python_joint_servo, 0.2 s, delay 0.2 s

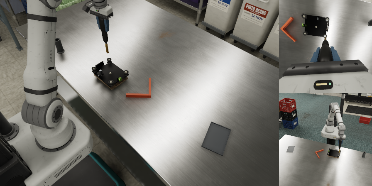R joints -27 25 91 -1 64 16, 555 254 267, 2 0 -100, -19 98 0, 34. Torso joints 460. Base. Camera -43 -594 923, 47 46 -75, 70 -72 -1
arm.servo_j([-0.477, 0.436, 1.583, -0.009, 1.109, 0.286])
arm.gripper.move(0.034)
torso.move(0.460)
base.move(0.000, 0.000, 0.000)

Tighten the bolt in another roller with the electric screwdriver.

arm.servo_j([-0.443, 0.413, 1.610, -0.009, 1.105, 0.294])
arm.gripper.move(0.000)
